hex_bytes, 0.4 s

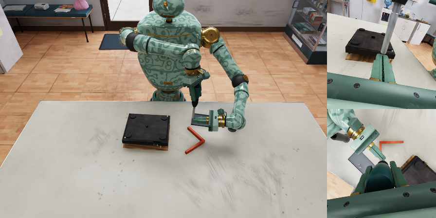R 155 705 855, 18 97 -16, -66 0 -75, 37. L 162 866 855, -97 14 19, 19 -1 98, 1. Base. Camera 991, 0 68 74, 100 0 0

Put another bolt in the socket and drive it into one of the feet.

7F37FD836800800800C037F87FE80B7F995C7FFFFD800800800
